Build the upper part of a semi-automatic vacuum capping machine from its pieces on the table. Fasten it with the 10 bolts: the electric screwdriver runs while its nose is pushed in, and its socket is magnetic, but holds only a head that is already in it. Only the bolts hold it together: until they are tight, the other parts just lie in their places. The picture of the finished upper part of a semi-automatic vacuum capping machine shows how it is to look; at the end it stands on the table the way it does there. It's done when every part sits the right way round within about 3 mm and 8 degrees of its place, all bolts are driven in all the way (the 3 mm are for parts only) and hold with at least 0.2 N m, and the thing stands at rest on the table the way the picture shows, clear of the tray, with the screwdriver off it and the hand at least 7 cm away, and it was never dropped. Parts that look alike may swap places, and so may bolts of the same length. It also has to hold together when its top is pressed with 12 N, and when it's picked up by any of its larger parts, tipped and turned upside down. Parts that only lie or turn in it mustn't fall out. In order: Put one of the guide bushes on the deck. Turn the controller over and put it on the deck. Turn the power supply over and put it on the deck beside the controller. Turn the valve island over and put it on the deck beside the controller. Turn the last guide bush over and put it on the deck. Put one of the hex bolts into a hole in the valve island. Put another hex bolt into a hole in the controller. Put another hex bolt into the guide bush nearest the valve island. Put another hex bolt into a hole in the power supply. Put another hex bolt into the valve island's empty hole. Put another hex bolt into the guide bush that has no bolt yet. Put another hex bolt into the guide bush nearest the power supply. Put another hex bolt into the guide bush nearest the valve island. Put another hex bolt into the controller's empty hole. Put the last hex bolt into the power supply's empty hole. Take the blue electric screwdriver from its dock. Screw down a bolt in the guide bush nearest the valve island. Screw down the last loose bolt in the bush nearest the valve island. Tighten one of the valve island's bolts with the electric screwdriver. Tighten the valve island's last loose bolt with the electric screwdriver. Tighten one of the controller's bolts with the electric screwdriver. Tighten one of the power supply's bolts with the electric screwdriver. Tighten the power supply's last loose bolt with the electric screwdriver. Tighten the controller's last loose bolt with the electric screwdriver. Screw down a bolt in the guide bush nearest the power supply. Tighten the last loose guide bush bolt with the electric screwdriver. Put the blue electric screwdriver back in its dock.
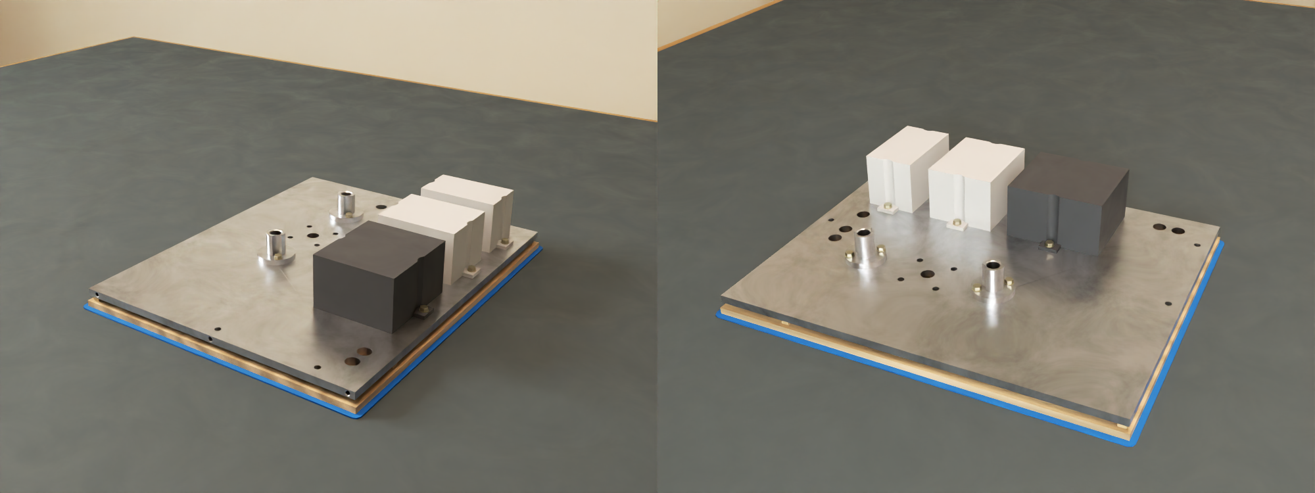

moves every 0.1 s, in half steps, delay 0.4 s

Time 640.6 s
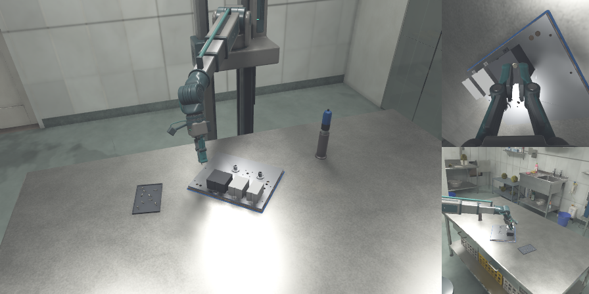C535 R477676491510592463449537578006e479621537

R557534523506464530500
R550546517508464529500
R542556511509468526500
R526562502510474524500
R513558494509480520500
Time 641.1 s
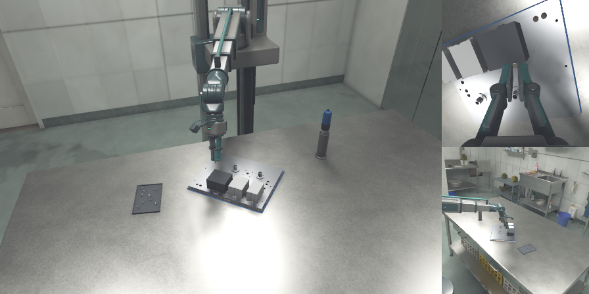C535 R489680496497594466424520562006e495624540

R500552487506486513500
R497542484
R496530489
hold
hold
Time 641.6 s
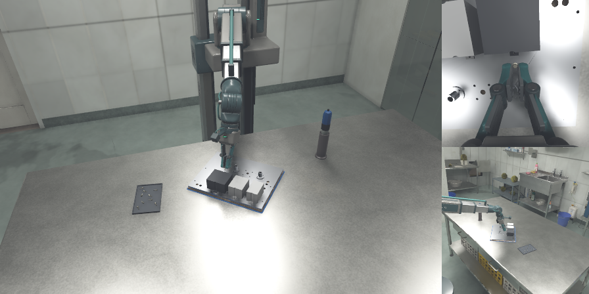C535 R496691497487595471411502546006e504633538

hold
hold
hold
hold
hold
hold
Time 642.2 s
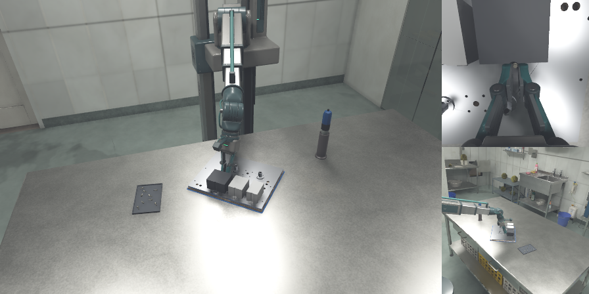C535 R496696495486595471410500544006e504637536

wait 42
R499502498501500502500
R499506496499500504500
R499506496500500506500
hold
hold
hold
hold
hold
hold
